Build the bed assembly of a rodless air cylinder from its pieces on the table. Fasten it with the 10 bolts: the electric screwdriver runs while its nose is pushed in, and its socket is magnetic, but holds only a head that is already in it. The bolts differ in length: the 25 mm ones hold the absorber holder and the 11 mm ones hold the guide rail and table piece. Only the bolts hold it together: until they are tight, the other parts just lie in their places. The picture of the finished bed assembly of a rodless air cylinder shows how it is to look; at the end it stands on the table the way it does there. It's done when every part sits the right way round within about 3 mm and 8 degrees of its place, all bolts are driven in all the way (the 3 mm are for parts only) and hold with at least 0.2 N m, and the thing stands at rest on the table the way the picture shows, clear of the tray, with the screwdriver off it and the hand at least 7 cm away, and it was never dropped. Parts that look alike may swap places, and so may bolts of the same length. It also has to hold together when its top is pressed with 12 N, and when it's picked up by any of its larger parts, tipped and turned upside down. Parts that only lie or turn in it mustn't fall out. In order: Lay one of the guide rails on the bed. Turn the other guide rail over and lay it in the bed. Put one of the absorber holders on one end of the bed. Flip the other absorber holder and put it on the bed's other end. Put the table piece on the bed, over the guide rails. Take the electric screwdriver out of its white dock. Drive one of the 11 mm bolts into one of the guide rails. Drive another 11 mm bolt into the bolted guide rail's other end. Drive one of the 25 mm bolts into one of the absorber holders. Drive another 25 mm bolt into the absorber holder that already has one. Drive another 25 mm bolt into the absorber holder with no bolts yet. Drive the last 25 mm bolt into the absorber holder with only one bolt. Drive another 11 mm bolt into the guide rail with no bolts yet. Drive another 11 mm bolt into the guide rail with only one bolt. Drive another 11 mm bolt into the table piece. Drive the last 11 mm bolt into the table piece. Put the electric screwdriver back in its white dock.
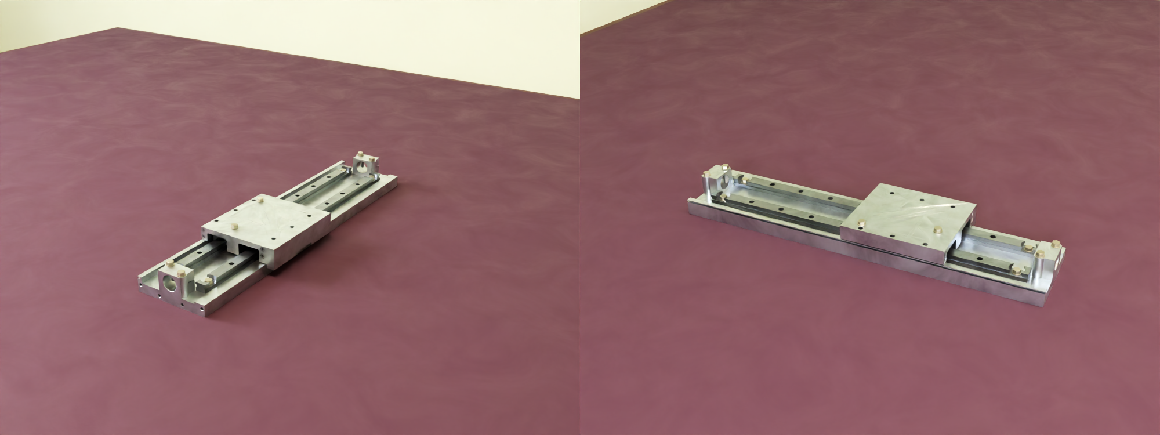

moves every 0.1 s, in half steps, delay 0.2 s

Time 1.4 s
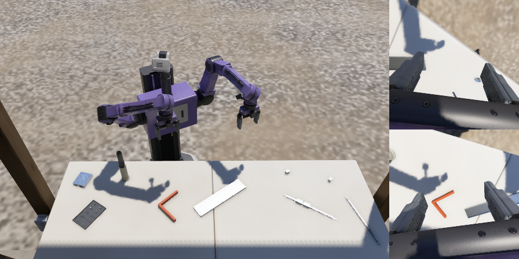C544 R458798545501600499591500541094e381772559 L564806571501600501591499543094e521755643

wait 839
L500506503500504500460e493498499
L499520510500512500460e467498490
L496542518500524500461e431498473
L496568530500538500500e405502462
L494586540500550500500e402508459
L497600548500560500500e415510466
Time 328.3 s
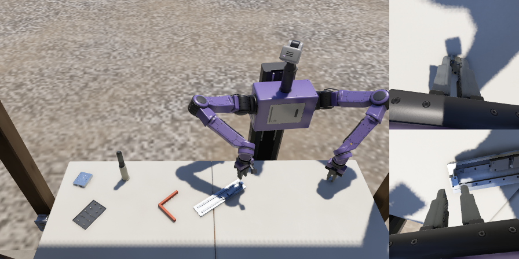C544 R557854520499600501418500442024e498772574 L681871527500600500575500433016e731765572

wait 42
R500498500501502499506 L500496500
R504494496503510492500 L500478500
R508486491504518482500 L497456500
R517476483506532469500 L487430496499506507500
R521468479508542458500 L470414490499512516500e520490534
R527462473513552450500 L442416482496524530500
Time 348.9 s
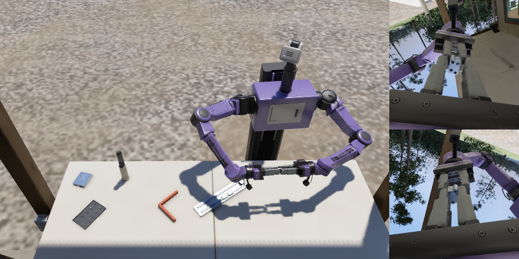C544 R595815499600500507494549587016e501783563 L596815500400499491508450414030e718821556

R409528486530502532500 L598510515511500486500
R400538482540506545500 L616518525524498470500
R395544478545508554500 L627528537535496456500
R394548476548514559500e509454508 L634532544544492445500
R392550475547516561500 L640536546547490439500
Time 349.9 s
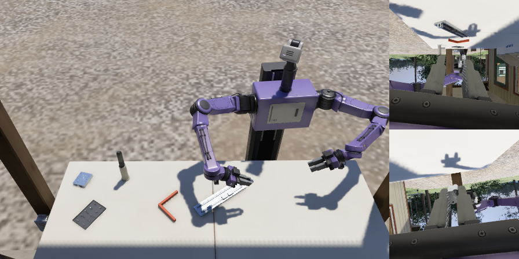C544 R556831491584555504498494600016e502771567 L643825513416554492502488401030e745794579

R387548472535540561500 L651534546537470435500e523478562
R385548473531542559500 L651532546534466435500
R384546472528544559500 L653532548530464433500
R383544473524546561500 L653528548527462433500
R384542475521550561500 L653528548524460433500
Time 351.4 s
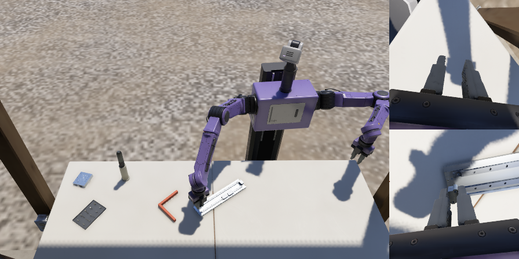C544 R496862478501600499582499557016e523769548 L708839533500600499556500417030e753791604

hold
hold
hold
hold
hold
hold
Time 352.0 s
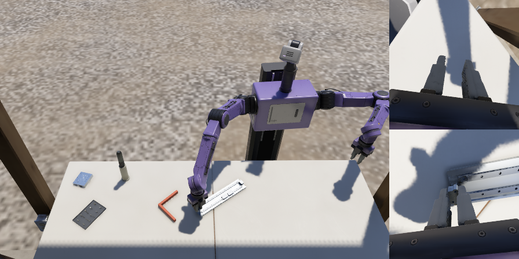C544 R495865478500600499582500557016e523771547 L709838534500600500556500417030e753791604

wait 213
R500502503499500501500
R500506503
R501510501
R500510500
R503510500
R501508501
R503506503
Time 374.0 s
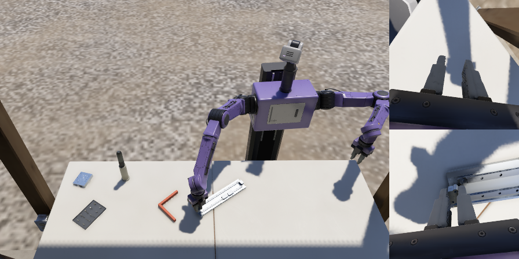C544 R495866478500600498582501557016e523771547 L709838534500600500556500417030e753791604

R501504501
R500504500
R500504500
R500506500
hold
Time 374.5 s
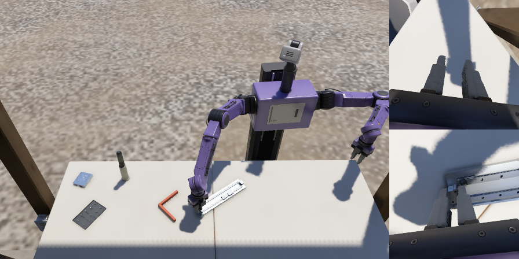C544 R495867478500600498582501557016e523771547 L709838534500600499556500417030e753791604

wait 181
R500506500500500500515
R500506500500500500508
hold
hold
R500496500 L500500500500500500540
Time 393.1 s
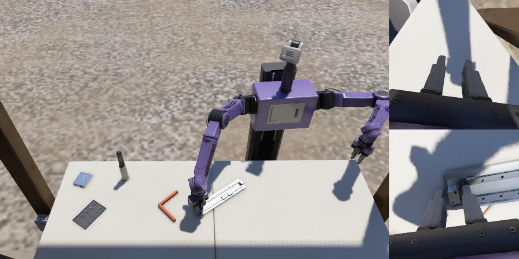C544 R495868478500600498582501557024e523772547 L709839533500600500556500417030e753791604

R500482500 L494504494501508499540
R501464501 L483510486501518499540
R510438510500498500500 L467520473501536499524
R524418521500494500500 L453530462501550499500e484484436
R550426544501486499500 L442538453504564499500
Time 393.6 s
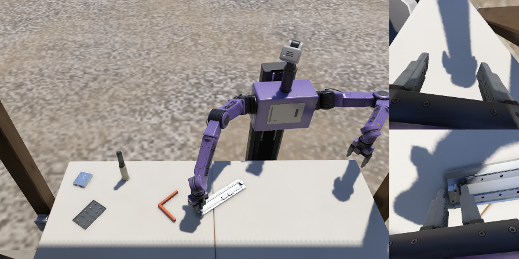C544 R495865478500600498582501558024e523769548 L707839532501600500552500414093e753789601

R575452566501476499500 L436542448504570499500
R593482585503470500500 L432542446506574500500
R605500593503468500500 L431542445504576501500
R608506596503468500500 L432542446504576501500
R609508597501468499500 L432544446503576503500e455514418
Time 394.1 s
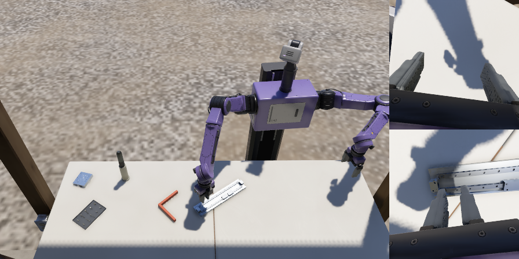C544 R508855489500600498574501567024e526751558 L696847523502600503510503401094e747786584

R608508599501468499500 L433542448503574503500
R606508597501468499500 L435540449503570503500
R603508595503468500500 L446532458503558503500
R599508590503470500500 L458526466501544501500
R584506578501474499500 L475516480501528501500
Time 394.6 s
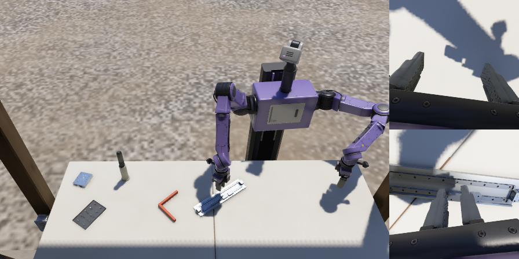C544 R529856507500600498558501582024e533740568 L683855512503600505460506409094e737788568

R567504561501480499500
R541502538
R520502520501494499500
L499500499
hold
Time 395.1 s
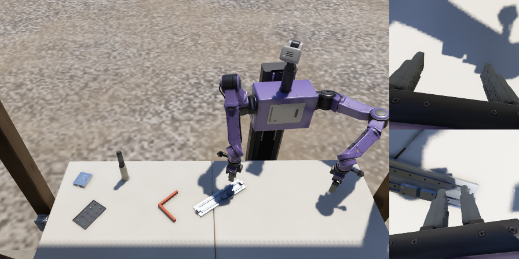C544 R543857520501600499545501590024e538736572 L678858509504600506445507417094e734789564

hold
hold
hold
R500498500 L500496500
R500488500e504486499 L500488500
R500474500e504470499 L500472500
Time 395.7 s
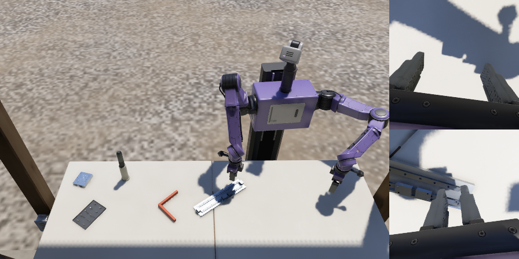C544 R543857521501600499544500590024e538736572 L678858509503600506445507416094e734789564

R500456500e504452496 L500456500
R501440501e501438496 L501440501
R500428500e500426497 L500428500e500434500
R500418500e499416499 L500418500e500424500
R500412500e499410496 L499414501e501416499
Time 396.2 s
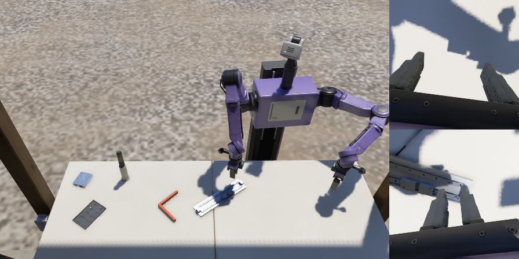C544 R544848521501600499544500590024e539727573 L678849509503600506446507416094e734781565

R500412500e497404492 L499412501e501412499
R500414500e494402486 L500416500e501414499
R501424501e493406479 L500422500e503422497
R499434501e491412475 L500436500e503434497
R499450501e490424470 L500450500e504450496
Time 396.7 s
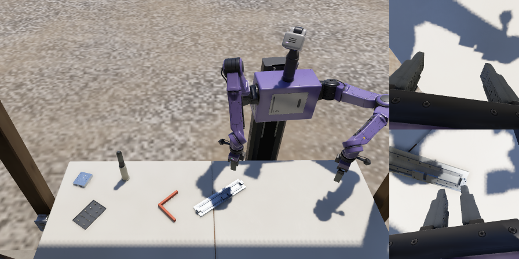C544 R544831521501600500544500590024e540713576 L678832509503600506446506416094e734764565

R499468501e490442470 L500468500
Re490460473 Le504484496
L500496500
hold
hold
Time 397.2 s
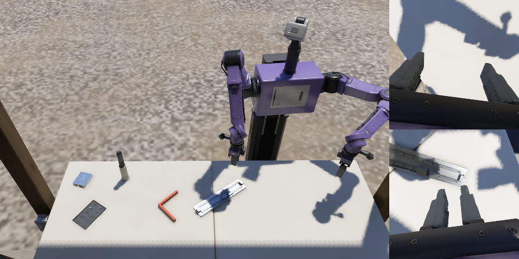C544 R543825521501600499544500590024e539703572 L678825509503600506445507416094e734757564

hold
hold
R500498500
B500500499
R499498501 L496500499 B500500495
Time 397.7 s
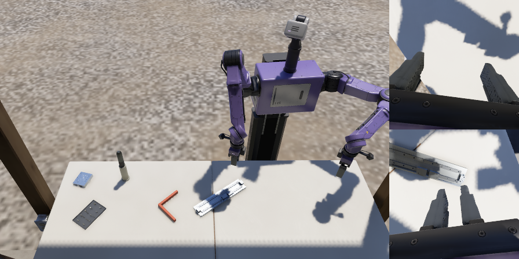C544 R544825521501600499544500590024e538703572 L678825509503600506446507416094e734758564

R492498506500502500500 L490500496500502500500 B500500489
R484500513500504500500 L480498492500506500500 B500500482
R476500518500506500500 L472498489500508500500 B500500475
R473500521500506500500 L467498487500508500500 B500500469
R472500523500508500500 L467500487500508500500 B500500463
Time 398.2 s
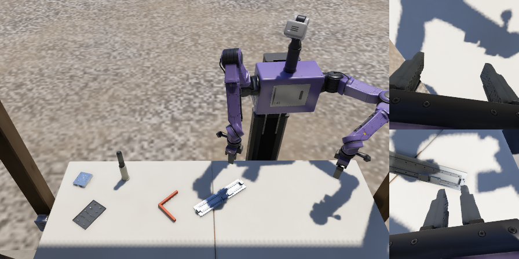C544 R537824526501600499549500587024e535703577 L671825505504600505440507420094e730757558

R475500523500508500500 L467500487 B500500458
R476500524500508500500 L469500489500506500500 B500500452
R479500524500506500500 L469498492500506500500 B500500447
R479500524500506500500 L469498494499508499500 B501500442
R480500523500506500500 L469498497499508499500 B501500437
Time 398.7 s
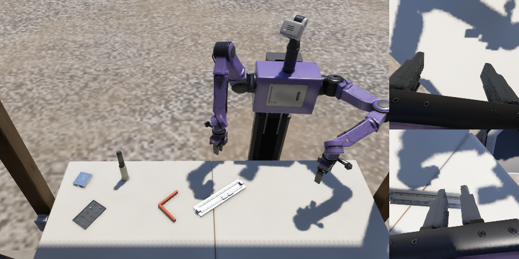C544 R518825544501600499566500575024e527702594 L645825497505600505425507434094e712757538

R482500524500506500500 L469500497 B500500432
R484500524500506500500 L472500497500506500500e477508492 B500500428
R487498524500506500500 L473500501 B500500424
R490498521501506501500 L476498501499506501500 B500500421
R492498520501506501500 L477498503499506501500 B500500418
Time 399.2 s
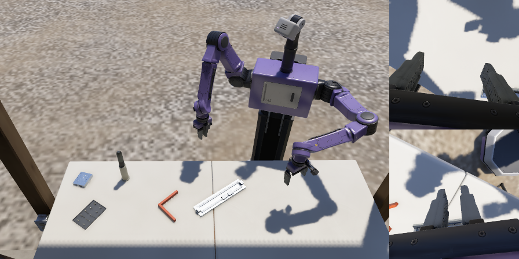C544 R499825576501600498584500554024e522701620 L608825495507600503410507457094e683758517

R494500520 L480498503 B501500415
R496500518500504500500 L483500506500504500500 B501500412
R497500517500504500500 L483500506500504500500 B500500410
R499500516 L486500506 B500500409
R500498514 L489498506 B500500408
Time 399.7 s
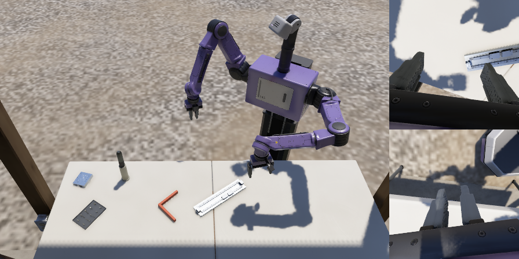C544 R489825617500600499597500523024e525701650 L565825505507600501401507489094e644758504

R501498510500502500500 L493498504500502500500 B500500407
R501498507 L496500504 B500500406
R501500504500502500500 L497500503 B501500406
B501500407
R500500500 L500500500 B500500408
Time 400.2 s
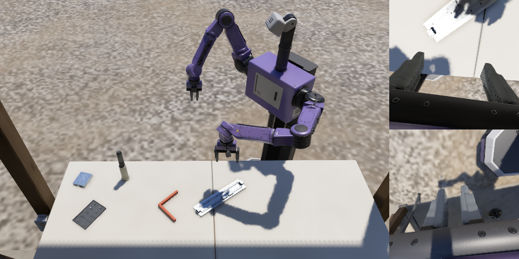C544 R494824665500600499599500486024e539701680 L525825533507600498404507526094e602758503

R500500497 L503500497 B500500410
R500498494500498500500 L506498494 B500500412
R497498492 L507498493500498500500 B500500415
R494500489 L507500490 B500500417
R493500490500498500500 L507500487500496500500 B501500420
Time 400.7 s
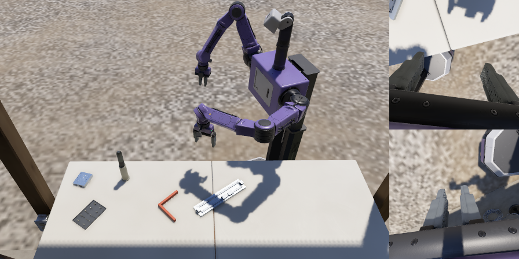C544 R510824697499600499592500460024e558701701 L503825562506600496414507551094e565758513

R491500489500496500500 L507500487 B501500423
R490500487 L507498484500496500500 B500500428
R487500484500494500500 L507498482500496500500 B500500432
R487498484 L508498477500494500500 B500500437
R486498483501494501500 L507500476 B500500441
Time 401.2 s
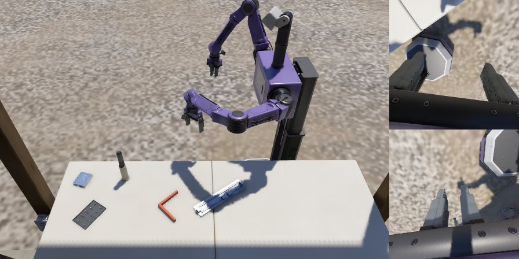C544 R529825721499600499579500439024e578701714 L491825591505600495429507570094e539757529

R482498482500494500500 L506502475500494500500 B500500447
R479500482500494500500 L506500472500494500500e511506475 B500500452
R476500482500494500500 L504500470500494500500 B500500458
R476500482500494500500 L506500469500494500500 B500500463
R476500482500494500500 L504500467500494500500 B501500469
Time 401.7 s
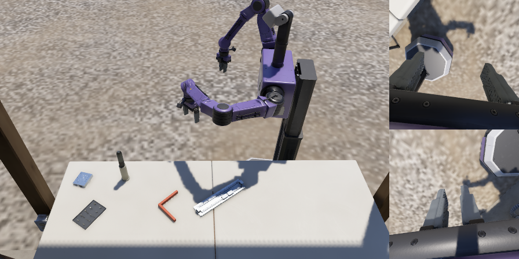C544 R544824733499600499570500428024e591701719 L487825610504600494440507579094e524757540

R475500480500492500500 L504500467500492500500 B501500475
R473500482500492500500 L503500466500492500500 B500500482
R472500480500492500500 L504500465500492500500 B500500488
R473498479500492500500 L506500463500492500500
R473498479 L504500465500492500500 B502500499
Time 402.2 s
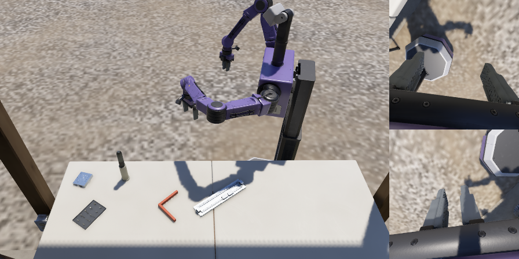C544 R547825735499600499568500426024e595702721 L487825614504600494442507581094e519757542

R472498480500494500500 L503500466 B507500503
R475500483500494500500 L503500472500494500500 B514500506
R476502487500494500500 L501502476 B521500510
R477502489500494500500 L499504479501494499500 B527500513
R482502490 L500502480 B533501516
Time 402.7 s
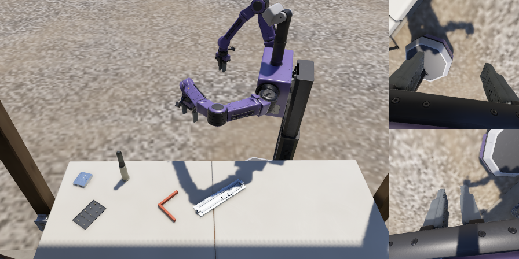C544 R537824732499600500572500430024e586703720 L483825607504600495438506578094e518757537

R486500489500496500500 L500500483500496500500 B539501518
R487500490500496500500 L501500484499496499500 B545501519
R490500493 B551501520
R487502496 L500502492e506508492 B556501524
R487502493500498500500 L501502490500498500500 B560502527
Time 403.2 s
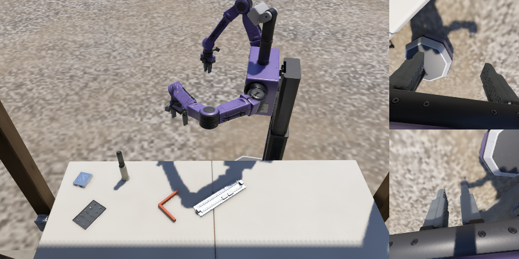C544 R508824729499600500578501437024e559703722 L466825600504600495431507572094e506757533

R489500492500496500500 L503502486 B564502529
R490498490 L503500486500496500500 B568502530
R493498493 L501500490 B572502529
R493502496 L500500494 B575502532
R493502496500498500500 L500500494 B577502533
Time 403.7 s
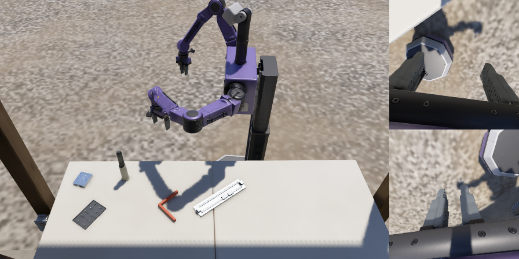C544 R464824722499600500585501447024e517704722 L438825589505600496423507563094e486758527

R494500494 L501500493500498500500 B578502534
R496498493 L504500493 B579503535
R497498494 L504500493 B580503536
R497500494 B580503535
R499502499 B579503533
